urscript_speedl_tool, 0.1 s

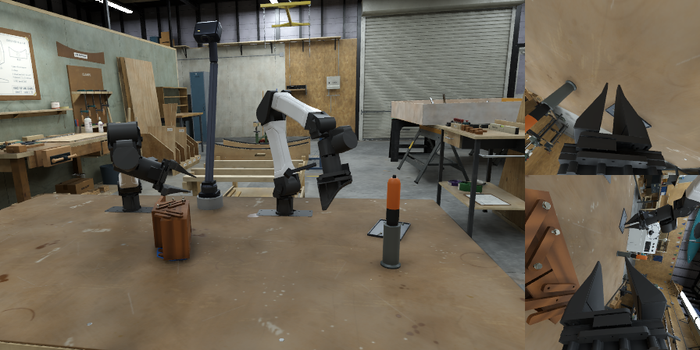R -209 231 992, 89 42 20, 37 -90 22, 40. L 171 327 1048, 12 92 -37, 17 34 92, 16. Camera 419, -1 21 98, 100 3 0

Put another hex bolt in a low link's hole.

speedl(in_tool([0.000, 0.000, 0.000, 0.00, 0.00, 0.00]), a=5) # right
rq_move(118) # right
speedl(in_tool([-0.203, 0.016, 0.069, -0.60, 0.07, -0.97]), a=5) # left
rq_move(201) # left
